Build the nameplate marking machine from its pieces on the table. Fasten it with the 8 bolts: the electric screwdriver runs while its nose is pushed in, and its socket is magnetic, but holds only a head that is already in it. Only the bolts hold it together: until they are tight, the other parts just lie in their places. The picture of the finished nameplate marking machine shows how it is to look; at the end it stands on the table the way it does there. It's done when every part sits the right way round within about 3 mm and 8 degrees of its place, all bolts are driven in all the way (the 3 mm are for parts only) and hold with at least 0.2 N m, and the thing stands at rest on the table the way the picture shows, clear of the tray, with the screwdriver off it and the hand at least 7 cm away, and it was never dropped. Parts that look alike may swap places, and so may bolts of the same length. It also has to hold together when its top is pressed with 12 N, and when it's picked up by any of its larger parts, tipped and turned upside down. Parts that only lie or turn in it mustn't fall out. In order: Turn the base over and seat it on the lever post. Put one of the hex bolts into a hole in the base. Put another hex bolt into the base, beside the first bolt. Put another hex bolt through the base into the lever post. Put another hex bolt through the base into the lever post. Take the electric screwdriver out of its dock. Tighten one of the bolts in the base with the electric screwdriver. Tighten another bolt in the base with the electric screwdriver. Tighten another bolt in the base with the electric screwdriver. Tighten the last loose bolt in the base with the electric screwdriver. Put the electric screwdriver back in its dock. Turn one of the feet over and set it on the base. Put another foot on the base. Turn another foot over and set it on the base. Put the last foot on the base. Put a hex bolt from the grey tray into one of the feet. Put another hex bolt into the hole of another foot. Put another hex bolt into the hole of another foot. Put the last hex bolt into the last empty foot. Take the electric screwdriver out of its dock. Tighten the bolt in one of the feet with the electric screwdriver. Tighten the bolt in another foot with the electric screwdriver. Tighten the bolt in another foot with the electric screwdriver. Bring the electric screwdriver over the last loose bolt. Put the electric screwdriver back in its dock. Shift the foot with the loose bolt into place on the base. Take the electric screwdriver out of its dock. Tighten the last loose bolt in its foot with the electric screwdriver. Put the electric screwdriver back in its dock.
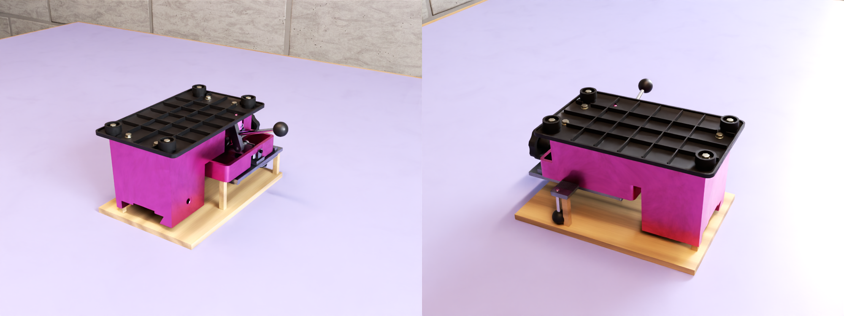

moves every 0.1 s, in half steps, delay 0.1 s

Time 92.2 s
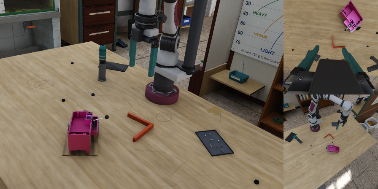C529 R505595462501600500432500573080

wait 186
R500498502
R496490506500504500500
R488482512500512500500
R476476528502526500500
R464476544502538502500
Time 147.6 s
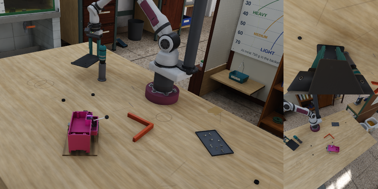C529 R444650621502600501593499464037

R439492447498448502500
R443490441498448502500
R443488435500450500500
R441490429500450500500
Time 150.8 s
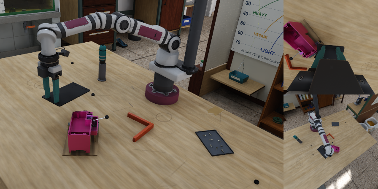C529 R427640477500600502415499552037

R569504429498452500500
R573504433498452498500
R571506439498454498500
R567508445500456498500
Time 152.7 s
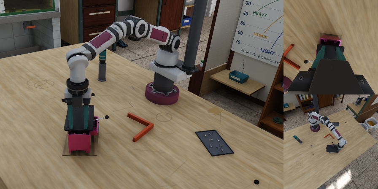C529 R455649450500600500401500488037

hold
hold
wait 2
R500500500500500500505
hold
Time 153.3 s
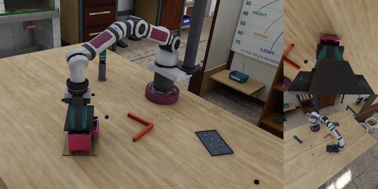C529 R455649450500600500401500488032

R500500500500500500497
hold
hold
hold
hold
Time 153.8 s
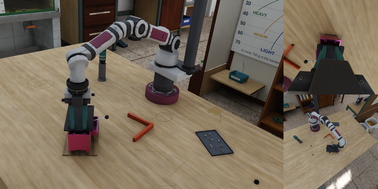C529 R455649450500600500401500488029

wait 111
R500498500
R500488500
R500476502500502498500
R506472514502516490500
R512474530504534482500
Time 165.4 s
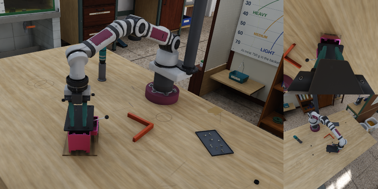C529 R455645450501600500401501490029

R514480540504546478500
R514486542506550474500
R514490542508550474500
R514492540510550474500
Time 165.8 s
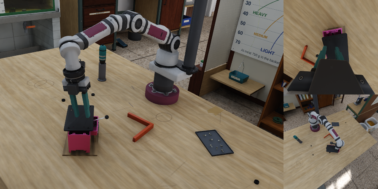C529 R458641458517598500404517523029

R514494540510552472500
R514496538510552472489
R512496538512550474500
R512496536512550474500
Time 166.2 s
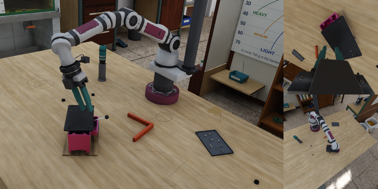C529 R461640466535593497424531557022

R512496532514550472500
R512498530514548472500
R510498530514548472500
R508498530514548470500
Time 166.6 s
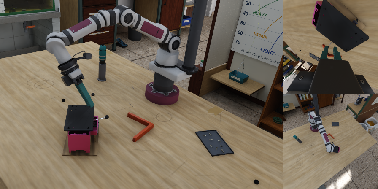C529 R463639473551586489457536583018

R506498528516546470500
R506500526516546470500
R506500524518546470500
R506500524518546470500
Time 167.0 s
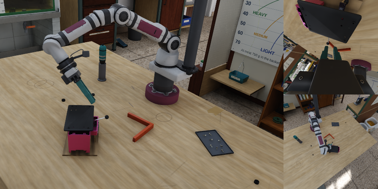C529 R464639479563575478496531595018

R504500522516544468500
R502500520516544468500
R500500518518542468500
R500500518518542466500
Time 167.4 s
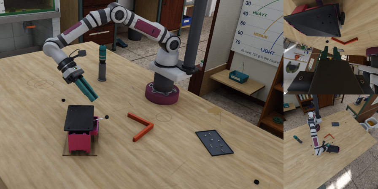C529 R465639483569563465533516593018

R500502516518542466500
R498502516518542464500
R496502516516540464500
R494502516516540462500
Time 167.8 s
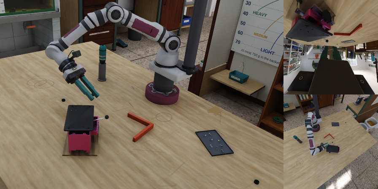C529 R465639487571550450561491579018

R494502514516540462500
R492502512516538462500
R492502512514538460500
R490504510514538458500
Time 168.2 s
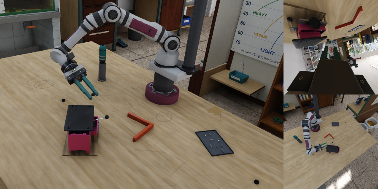C529 R463640490567537435574464556018

R490504510514536458500
R490504510512534458500
R488504508512534458500
R486506506510534456500
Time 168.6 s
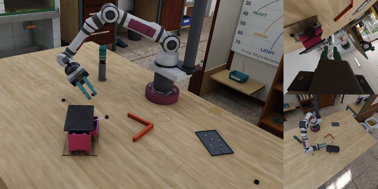C529 R461640492557524422570436532018

R484506506510534454500
R482508506508534454500
R482510506508534454500
R480510506506532454500
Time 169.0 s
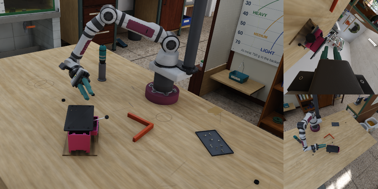C529 R457642493542513410550414511018

R480512504504532454500
R478516504502532452500
R476520502500530454500
R476524500500526458500
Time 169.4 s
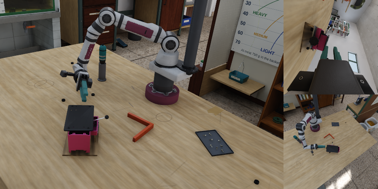C529 R453645494523503403518402501018

R484522498500520472500
R492518496500510486500
R498512492500504494500
R500504490
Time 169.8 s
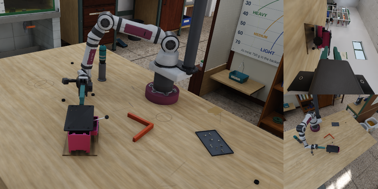C529 R450649493512500401500400500018

hold
R500500496
hold
R500500500
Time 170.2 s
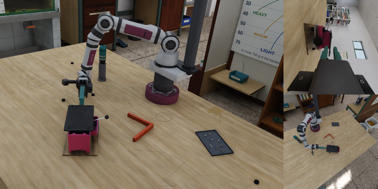C529 R450650492512500401500400500018

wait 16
R502500490
R504500478
R504500472
R502500472
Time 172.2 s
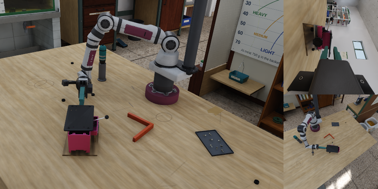C529 R450650490512500401500400500018

R502500474
R502500478
R502500482
R502500486
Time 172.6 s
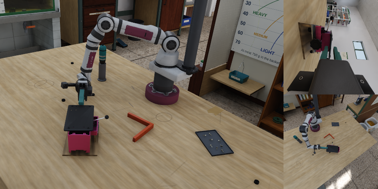C529 R451650484512500401500400500018

R502500490
R502500494
hold
hold
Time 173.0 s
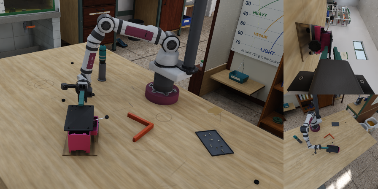C529 R451650482512500401500400500018

R500500500500500500482
hold
hold
hold
hold
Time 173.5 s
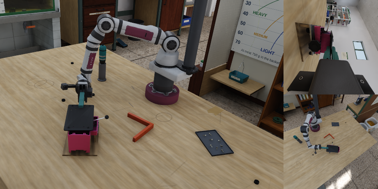C529 R451650482512500401500400500005

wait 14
R500498500
R500488500
R500474500500500504500
R498456500498500518500
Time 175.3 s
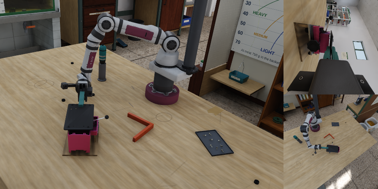C529 R451648482512500401500400500005

R498448498494500538500
R500454498491498558500
R500466500489498570500
R500476500489500576500
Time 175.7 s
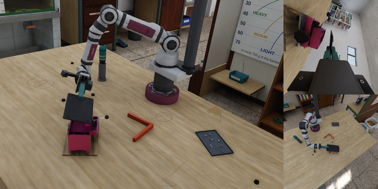C529 R451638482512501401532405503005

R500482500487500578500
R500486500489498580500
R498490500489498578500
R500494500489500578500
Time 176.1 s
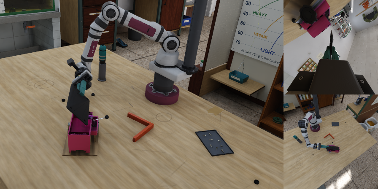C529 R451635482512500401579439509005

R500494500489500578500
R502496500489500578500
R500498500489500578500
R500500500489500578500
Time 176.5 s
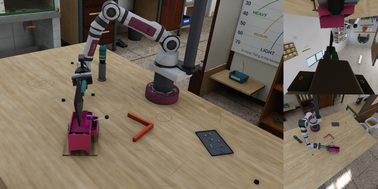C529 R451634482511500401599492511005

R500502500489498580500
R500504498489498578500
R500506498489500578500
R500508500491500576500
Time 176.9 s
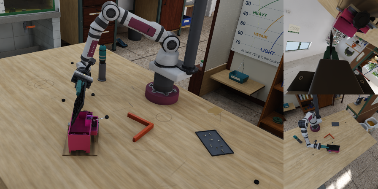C529 R451634482512499401587548510005

R500512500491500576500
R500514500489500576500
R502518500489500576500
R500524500491500574500
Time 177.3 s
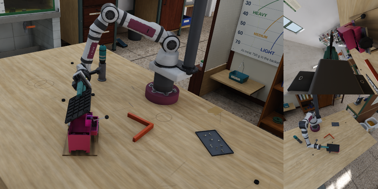C529 R451637482512499401548588505005

R500530500491500568500
R500536500493500554500
R500540502496502536500
R500534500500502518500
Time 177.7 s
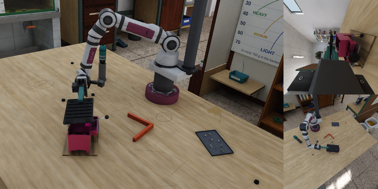C529 R451644482512499401505600500005

R500524500
R502516500
R502512500
hold
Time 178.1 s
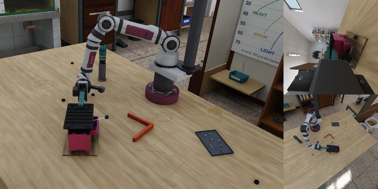C529 R451649482511500401500600500005

hold
hold
hold
R500500500498500500500
hold
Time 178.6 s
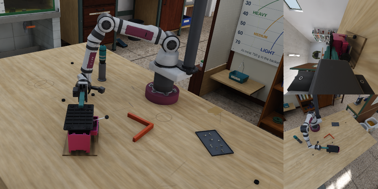C529 R451649482511500401500600500005

R500500500500500500514
R500500500500500500513
hold
hold
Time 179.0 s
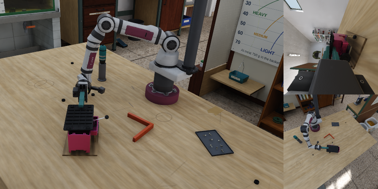C529 R451649482511500401500600500016

hold
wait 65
R498500502
R498500510
R498500522
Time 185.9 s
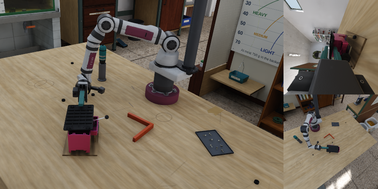C529 R451649482511500401500600500018

R496500538
R494498548502498500500
R498484540508498502500
R506468528518500502500
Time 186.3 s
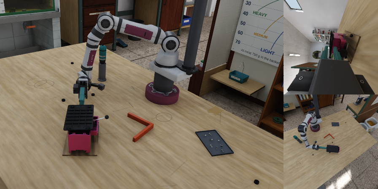C529 R450649490512501401500600501018

R514462510536500504500
R520466494548498506536
R520474484554498507500
R516482482556498507500
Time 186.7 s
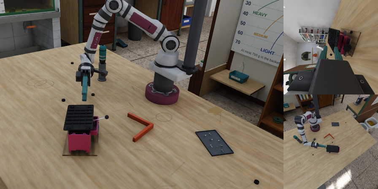C529 R454642491511528405497596528031

R510488480556498507500
R506492480552500507500
R504494478546500506500
R502494478542500506500
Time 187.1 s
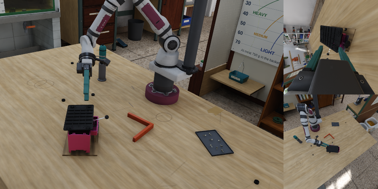C529 R456639487509563423493578563054

R498496478538500504500
R496498478536500504500
R496498478534500504500
R494498476534500504500
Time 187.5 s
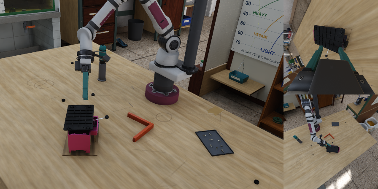C529 R456639482507582444490557582054

R492500472534500504500
R490502470536502504500
R490504468538502506500
R488506466540500506500
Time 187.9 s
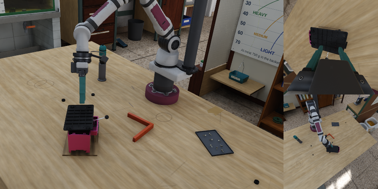C529 R454639477505594467489533594054

R486508468538500506500
R488510472532502506500
R490510476524500504500
R492510480518500502500
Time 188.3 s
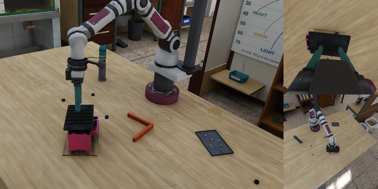C529 R451641470501600493488507599054

R494510486510500502500
R496510492504500502500
R498506496502500502500
hold
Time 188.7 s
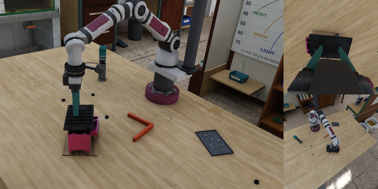C529 R450643468501600500488500599054

hold
hold
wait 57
R500510500498500496500
R500522498498500494500
